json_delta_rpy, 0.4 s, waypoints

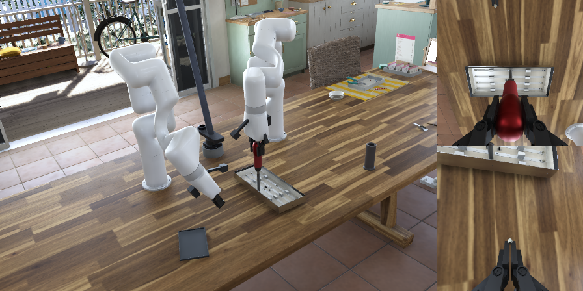R 431 -252 73, 17 44 -88, 99 -6 16, 2. L 409 -45 210, 0 -1 -100, -100 6 0, 35. Camera 1476 -857 920, -76 46 -46, 55 83 -8

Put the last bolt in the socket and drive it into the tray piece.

{"right": {"position": {"x": 1.9, "y": 56.8, "z": -11.4}, "rotation": {"roll": 17.3, "pitch": 6.7, "yaw": -7.8}, "grip": 0.00}, "left": {"position": {"x": -1.0, "y": 1.1, "z": -1.9}, "rotation": {"roll": 0.0, "pitch": -0.1, "yaw": 0.1}, "grip": 0.00}}
